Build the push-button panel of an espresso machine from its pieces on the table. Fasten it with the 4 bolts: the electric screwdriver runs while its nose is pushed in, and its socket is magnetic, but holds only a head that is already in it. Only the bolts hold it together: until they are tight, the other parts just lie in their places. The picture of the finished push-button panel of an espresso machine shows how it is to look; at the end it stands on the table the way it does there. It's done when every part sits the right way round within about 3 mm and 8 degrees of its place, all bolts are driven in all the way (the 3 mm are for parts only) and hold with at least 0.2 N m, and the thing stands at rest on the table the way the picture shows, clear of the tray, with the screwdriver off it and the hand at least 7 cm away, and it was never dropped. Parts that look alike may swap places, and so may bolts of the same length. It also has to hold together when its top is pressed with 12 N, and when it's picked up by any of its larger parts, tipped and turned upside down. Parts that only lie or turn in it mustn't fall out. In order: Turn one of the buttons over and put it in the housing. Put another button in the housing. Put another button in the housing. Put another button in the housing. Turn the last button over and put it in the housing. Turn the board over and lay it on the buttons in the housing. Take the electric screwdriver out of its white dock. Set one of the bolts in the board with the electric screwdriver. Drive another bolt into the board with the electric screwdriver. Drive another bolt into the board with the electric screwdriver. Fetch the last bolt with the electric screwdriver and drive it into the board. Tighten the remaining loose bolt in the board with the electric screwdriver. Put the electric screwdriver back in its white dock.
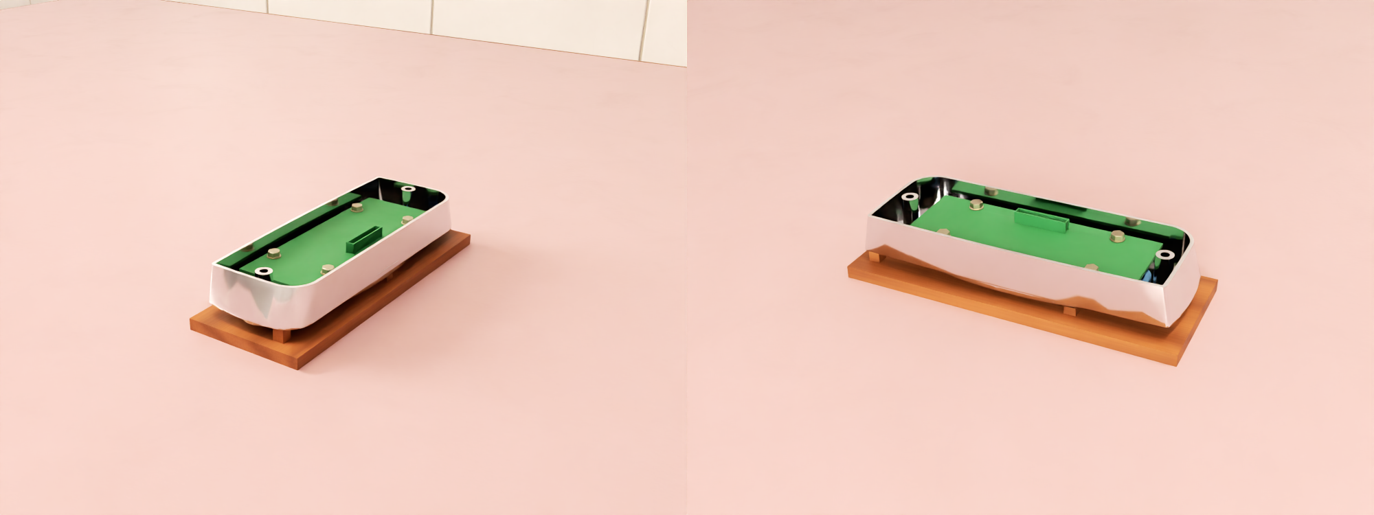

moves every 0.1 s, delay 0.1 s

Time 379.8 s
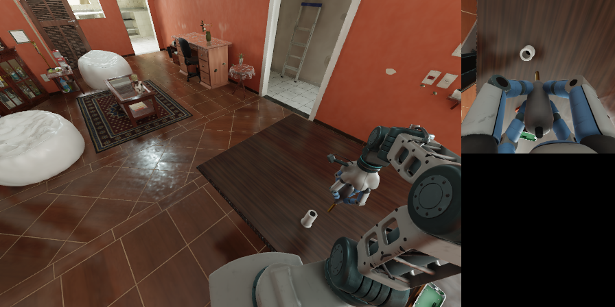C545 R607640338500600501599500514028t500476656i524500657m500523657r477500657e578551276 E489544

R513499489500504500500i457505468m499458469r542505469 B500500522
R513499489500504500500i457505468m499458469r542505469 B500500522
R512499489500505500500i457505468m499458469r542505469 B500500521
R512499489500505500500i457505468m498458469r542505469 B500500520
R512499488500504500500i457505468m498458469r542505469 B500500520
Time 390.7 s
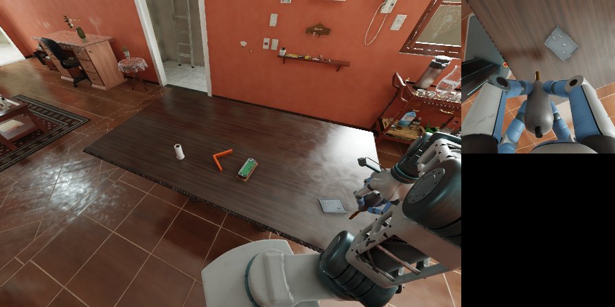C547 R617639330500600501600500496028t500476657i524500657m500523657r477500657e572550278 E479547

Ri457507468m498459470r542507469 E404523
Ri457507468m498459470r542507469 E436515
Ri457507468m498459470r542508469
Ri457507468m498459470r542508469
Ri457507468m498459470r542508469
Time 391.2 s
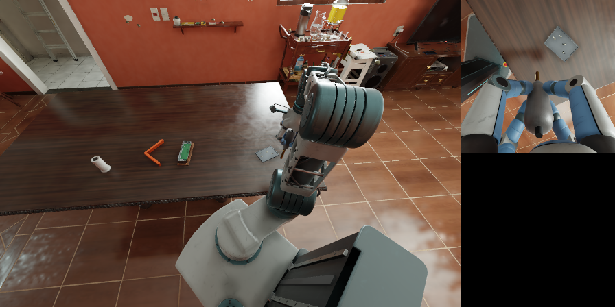C553 R561637372499600501592500540028t500476657i524500657m500523657r477500657e543548306 E453553

Ri457508468m498459470r542508469
Ri457508468m498459470r542508469
Ri457508468m498459470r542508469
Ri457508468m498459470r542508469
Ri457508468m498459470r542508469
Ri457508468m498459470r542508469
Ri457508468m498459470r542508469
Ri457508468m498459470r542508469
Ri457508468m498459470r542508469
Ri457508468m498459470r542508469
Ri457508468m498459470r542508469
Ri457508468m498459471r542508470
Ri457508468m498459471r542508469
Ri457508468m498459470r542508469
Ri457508468m498459470r542508469
Ri457508468m498459470r542508469
Ri457508468m498459471r542508469
Ri457508468m498459471r542508469
Ri457508468m498459471r542508470
Ri457508468m498459470r542508469
Ri457508468m498459470r542508469
Ri457508468m498459471r542508469
Ri457508468m498459471r542508469
Ri457508467m498459470r542508469
Ri457508467m498459470r542508469
Ri457508468m498459471r542508470
Ri457508468m498459471r542508470
Ri457508468m498459471r542508470
Ri457508468m498459471r542508469
Ri457508468m498459471r542508469
Ri457508468m498459471r542508470
Ri457508468m498459471r542508470
Ri457508468m498459471r542508470
Ri457508468m498459471r542508469
Ri457508468m498459471r542508469
Ri457508468m498459471r542508470
Ri457508468m498459471r542508470
Ri457508468m498459471r542508470
Ri457508468m498459471r542508469
Ri457508468m498459471r542508469
Ri457508468m498459471r542508470
Ri457508468m498459471r542508470
Ri457508468m498459471r542508470
Rt499522488i457508468m498459471r542508469
Ri457508468m498459471r542509469
Ri457508468m498459471r542509470
R498502502i457508468m498459471r542509470
R494507507i457508468m498459471r542509470
R489514513501500499500i457508468m498459471r542509470
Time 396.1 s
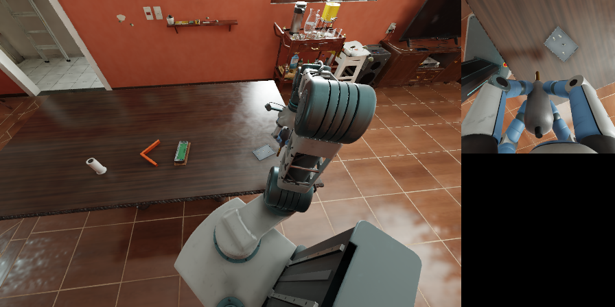C553 R558638374499600501591500541028t500476657i524500657m500523657r477500657e542548307 E452553

R485520518i457508468m497459471r542509470
R483523521501500499500i457508468m497459471r542509470
R482523523501500499500i457508468m497459471r542509470
R484520520i457509468m497459471r542509470
R488514515501500499500i457509468m497459471r542509470
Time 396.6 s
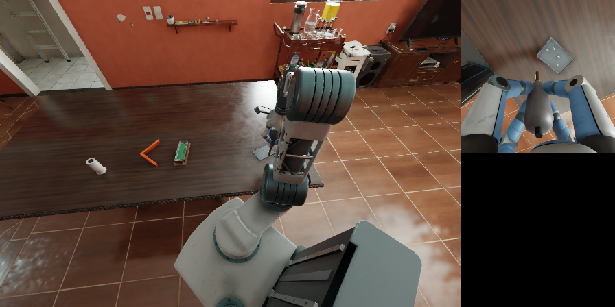C553 R550649384501600502591498541028t500476657i524500657m500523657r477500657e540549319 E452553

R493507508i457509468m497459471r542509470
R496501503i457509468m497459471r542509470
R499499500i457509468m497459471r542509470
R500499500i457509468m497459471r542509470
Ri457509468m497459471r542509470
Ri457509468m497459471r542509470
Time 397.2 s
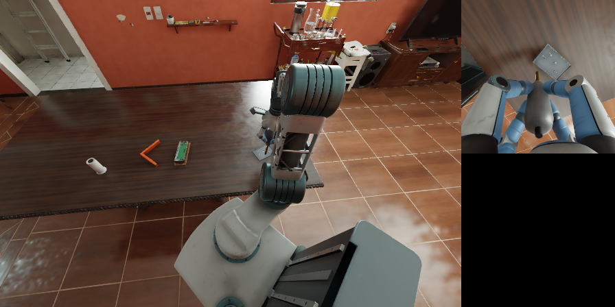C553 R547652387502600503591497541028t500476657i524500657m500523657r477500657e539550324 E452553

Ri457509468m497459471r542509470
Ri457509468m497459471r542509470
Ri457509468m497459471r542509470
Ri457509468m497459471r542509470
Ri457509468m497459471r542509470
Ri457509468m497459471r542509470
Ri457509468m497459471r542509470
Ri457509468m497459471r542509470
Ri457509468m497459471r542509470
Ri457509468m497459471r542509470
Ri457509468m497459471r542509470
Ri457509468m497459471r542509470
Ri457509468m497459471r542509470
Ri457509468m497459471r542509470
Ri457509468m497459471r542509470
Ri457509468m497459471r542509470
Rt499522489i457509468m497459471r542509470
Ri457509468m497459471r542509470
Ri457509468m497459471r542509470
Ri457509468m497459471r542509470
Ri457509468m497459471r542509470
Ri457509468m497459471r542509470
Ri457509468m497459471r542509470
Ri457509468m497459471r542509470
Ri457509468m497459471r542509470
Ri457509468m497459471r542509470
Ri457509468m497459471r542509470
Ri457509468m497459471r542509470
Ri457509468m497459471r542509470
Ri457509468m497459471r542509470
Ri457509468m497459471r542509470
Ri457509468m497459471r542509470
Ri457509468m497459471r542509470
Ri457509468m497459471r542509470
Ri457509468m497459471r542509470
Rt499522489i457509468m497459471r542510470
R500500501500498500500i457509468m497459471r542510470
R499504505500492501500i457509468m497459471r542510470
R498509511500486502500i457509468m497459471r542510470
R496514516500479502500i458509468m497459471r542510470
R494516518500476501500i458509468m497459471r542510469
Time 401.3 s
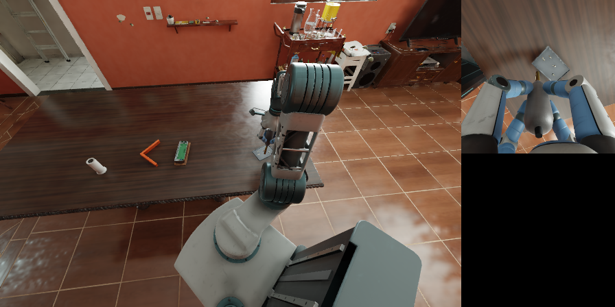C553 R547655390500600503586499551028t500476657i524500657m500523657r477500657e539551327 E452553

R493513516501479500500i458509468m497459471r542510469
R495509512501485500500i458509468m497459471r542510469
R497504506500492500500i458509468m497459471r542510470
Ri458509468m497459471r542510470
Ri458509468m497459472r542510470
